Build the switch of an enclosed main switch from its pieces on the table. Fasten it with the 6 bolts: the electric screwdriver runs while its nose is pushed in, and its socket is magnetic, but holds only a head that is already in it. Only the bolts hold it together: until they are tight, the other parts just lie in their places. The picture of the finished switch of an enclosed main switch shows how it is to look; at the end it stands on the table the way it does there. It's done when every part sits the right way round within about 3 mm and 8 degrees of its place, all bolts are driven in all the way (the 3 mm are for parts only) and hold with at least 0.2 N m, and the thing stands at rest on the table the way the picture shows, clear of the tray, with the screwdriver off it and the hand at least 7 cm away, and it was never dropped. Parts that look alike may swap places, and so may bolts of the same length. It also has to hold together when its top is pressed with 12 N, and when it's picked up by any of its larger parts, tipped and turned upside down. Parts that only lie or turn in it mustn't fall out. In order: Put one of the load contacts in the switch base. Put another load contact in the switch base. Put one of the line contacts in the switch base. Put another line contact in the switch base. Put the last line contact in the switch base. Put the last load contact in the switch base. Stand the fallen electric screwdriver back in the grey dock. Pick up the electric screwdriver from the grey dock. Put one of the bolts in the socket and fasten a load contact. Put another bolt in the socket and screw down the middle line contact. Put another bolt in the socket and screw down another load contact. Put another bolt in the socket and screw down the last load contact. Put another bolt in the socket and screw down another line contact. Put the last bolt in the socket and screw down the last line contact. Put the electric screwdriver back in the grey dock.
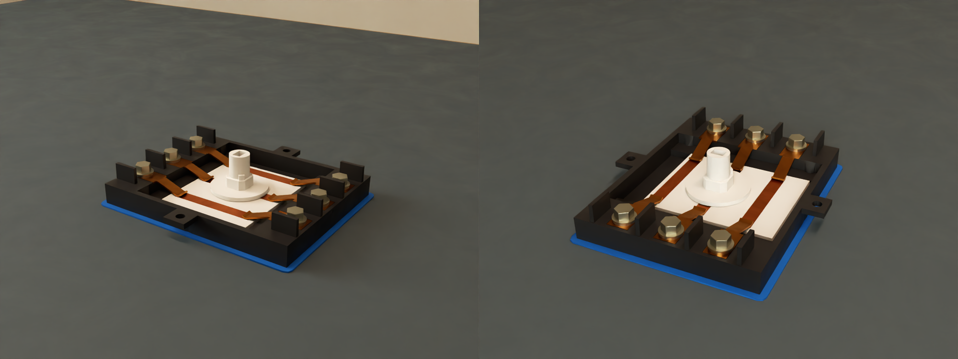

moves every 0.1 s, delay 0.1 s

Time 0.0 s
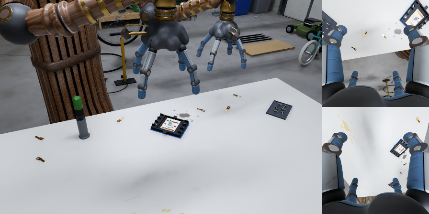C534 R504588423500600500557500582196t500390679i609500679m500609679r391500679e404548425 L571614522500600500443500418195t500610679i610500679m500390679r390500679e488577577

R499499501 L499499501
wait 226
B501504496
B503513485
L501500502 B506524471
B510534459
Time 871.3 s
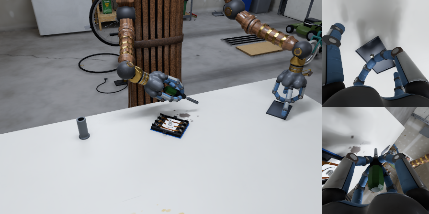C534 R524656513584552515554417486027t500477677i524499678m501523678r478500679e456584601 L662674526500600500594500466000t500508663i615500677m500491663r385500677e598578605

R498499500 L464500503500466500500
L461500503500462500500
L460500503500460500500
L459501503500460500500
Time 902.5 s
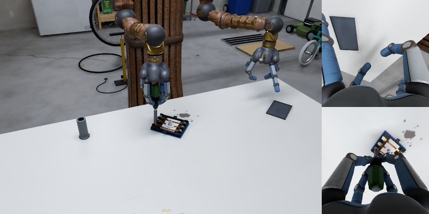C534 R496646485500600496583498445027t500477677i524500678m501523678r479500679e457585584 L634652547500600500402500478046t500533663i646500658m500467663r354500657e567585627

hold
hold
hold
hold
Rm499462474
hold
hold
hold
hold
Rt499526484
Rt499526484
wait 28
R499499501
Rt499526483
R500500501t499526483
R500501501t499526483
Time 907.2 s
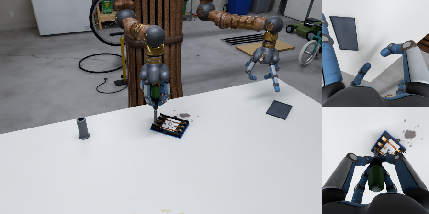C534 R496647485500600496583498445027t500477677i524500678m500524678r478500679e457585584 L634652547500600500402500478046t500533663i646500658m500467663r354500657e567585627

R499504501t499526484
Rt499526484
R499504501t499526484
R500504502t499526484
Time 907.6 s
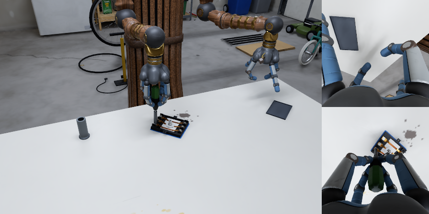C534 R496648484500600496583498445027t500477677i524500678m500524678r478500679e457585584 L634652547500600500402500478046t500533663i646500658m500467663r354500657e567585627

R500505502t499526484
R499505502t499526484
Rt499526484
R499505502t499526484
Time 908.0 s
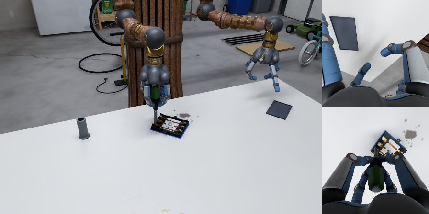C534 R496648485500600496583498445027t500477677i524500678m500524678r478500678e457585584 L634652547500600500402500478046t500533663i646500658m500467663r354500657e567585627

R499505502t499526484
R499505502t499526484
R499506502t499526484
Rt499526484
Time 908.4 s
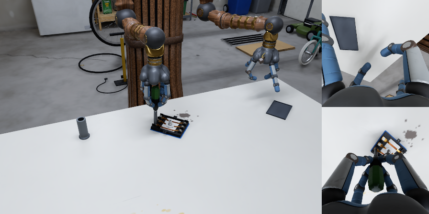C534 R496648485500600496583498445027t500478677i524500678m500524678r478500678e457585584 L634652547500600500402500478046t500533663i646500658m500467663r354500657e567585627

R499506501t499526484
R499506501t499526484
Rt499526484
R499507502t499526484
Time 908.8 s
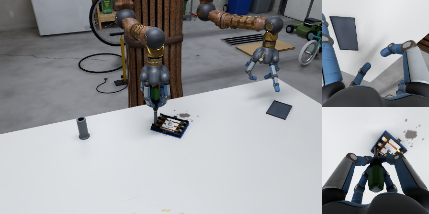C534 R496649484500600496583498445027t500478677i524500678m500524678r478500678e457585584 L634652547500600500402500478046t500533663i646500658m500467663r354500657e567585627

Rt499526484
Rt499526484
Rt499526484
Rt499526484
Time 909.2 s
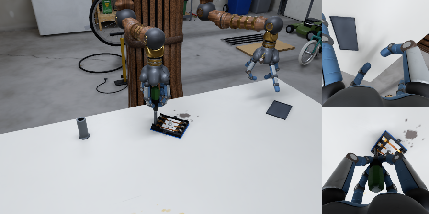C534 R496649484500600496583498445027t500478677i524500678m500524678r478500678e457585584 L634652547500600500402500478046t500533663i646500658m500467663r354500657e567585627

Rt499526484
Rt499526484
Rt499526484
Rt499526484r537499474
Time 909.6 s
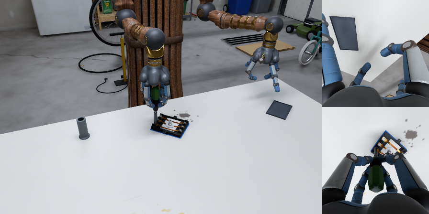C534 R496649484500600496583498445026t500477677i526496678m506523678r480504678e457585584 L634652547500600500402500478046t500533663i646500658m500467663r354500657e567585627

Rt499526484i462506475m492462474r534495476
Rr534495476
Ri462504475
Rm497462474r536497475
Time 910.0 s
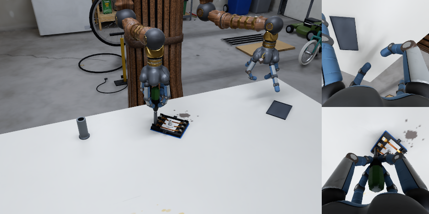C534 R496649484500600496583498445027t500478677i524500678m500524678r478501678e457585584 L634652547500600500402500478046t500533663i646500658m500467663r354500657e567585627

Ri464501476
hold
Rr537498474
hold
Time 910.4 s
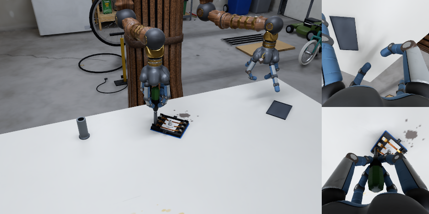C534 R496649484500600496583498445027t500477677i524500677m500524678r478500678e457585584 L634652547500600500402500478046t500533663i646500658m500467663r354500657e567585627

Rm499462473
hold
hold
hold
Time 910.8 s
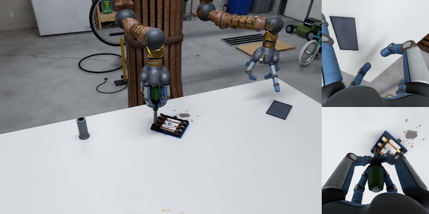C534 R496649484500600496583498445027t500477677i524500677m500524678r478500678e457585584 L634652547500600500402500478046t500533663i646500658m500467663r354500657e567585627

Rr537499474
hold
hold
hold
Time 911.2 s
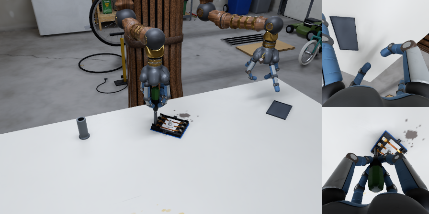C534 R496649485500600496583498445027t500477677i524500677m500524678r478500678e457585584 L634652547500600500402500478046t500533663i646500658m500467663r354500657e567585627

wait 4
R499503502
R499501502
R499498502m500462473
R499496502
R499495501i464500476
R499491501t499526483
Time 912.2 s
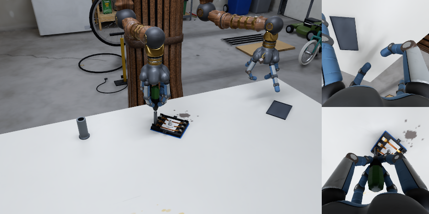C534 R496648485500600496583498445027t500477678i524500678m501523678r478500678e457585584 L634652546500600500402500478046t500533663i646500658m500467663r354500657e567585627

R499484501t499526483i464501476
R497480501t499526483
R492477499500502500500t499526483
R483474497500504500500t499526483
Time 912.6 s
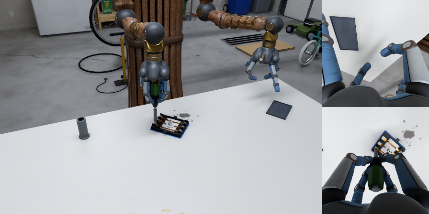C534 R495641485500600496583498444027t500477677i524499678m501523678r479501678e457585584 L634652547500600500402500478046t500533663i646500658m500467663r354500657e567585627

R470475495501506500500t499526483
R460478493501509500500t499526483m499462473
R456481492500510500500t499526483
R454483491500510500500
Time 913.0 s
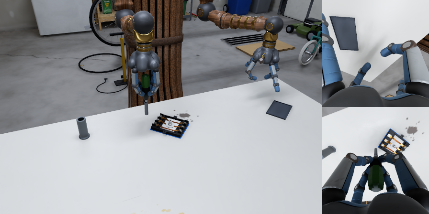C534 R481631482500600496576497435027t500477677i524499678m501523678r479501678e456585583 L634652547500600500402500478046t500533663i646500658m500467663r354500657e567585627

R453484491500510500500
R451485490500511501500
R450486490500511501500
R451487489500511500500
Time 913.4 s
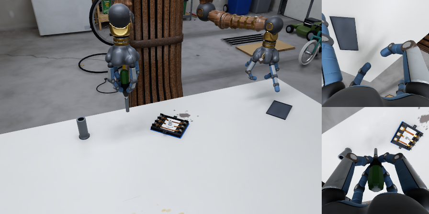C534 R460625477500600496565497424027t500477677i524499678m501523678r479501678e454585579 L634652547500600500402500478046t500533663i646500658m500467663r354500657e567585627

R451490490500511500500
R451492490500511501500
R450495491500511501500
R450497490500510501500
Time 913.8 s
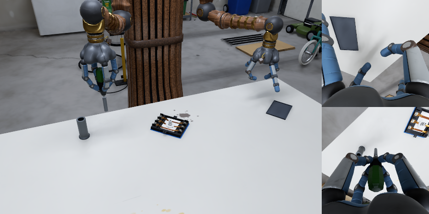C534 R438621472500600497551497414027t500477677i524499678m501523678r479501678e452584571 L634652546500600500402500478046t500533663i646500658m500467663r354500657e567585627

R454500492500509501500
R462500493500508501500
R475500496500506501500
R487499499499503501500
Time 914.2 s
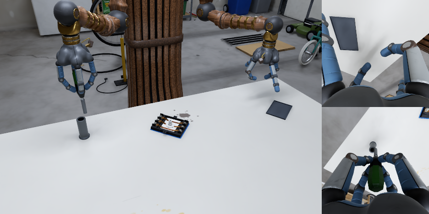C534 R419622468499600497539498408027t500477677i524499678m501523678r478501678e449583564 L634652546500600500402500478046t500533663i646500658m500467663r354500657e567585627

R495498500
hold
Rm498462473
hold
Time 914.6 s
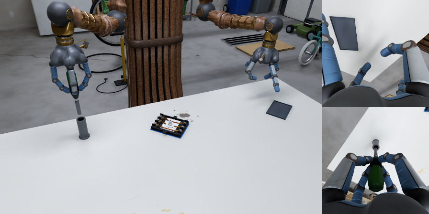C534 R416622467499600497537497407027t500477677i524499678m501523678r478501678e449583564 L634652547500600500402500478046t500533663i646500658m500467663r354500657e567585627

R500498502500501500500
Rm499462473
R500498501500500500500
R501498501
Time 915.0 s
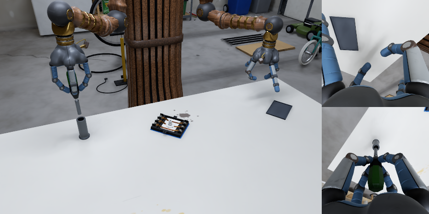C534 R416622468499600497537498407027t500477677i524500678m500523678r478500678e449583564 L634652546500600500402500478046t500533663i646500658m500467663r354500657e567585627

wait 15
Rt499526483
Rt499526483
Rt499526483
Rt499526483
Rt499526483
Rt499526483
Rt499526483
Rt499526484r537499475
Rt499526484
hold
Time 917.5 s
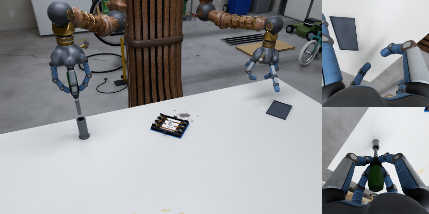C534 R416622468499600497537498407027t500477677i524500678m500523678r478500679e449583564 L634652546500600500402500478046t500533663i646500658m500467663r354500657e567585627

Rt499526483r537499474
Rt499526483
Rt499526483
Rt499526483
Rt499526483
Rt499526483
Rt499526483
Rt499526483
Rt499526483
Rt499526483
Rt499526483i464501477
Rt499526483
Rt499526483
Rt499526483
Rt499526483
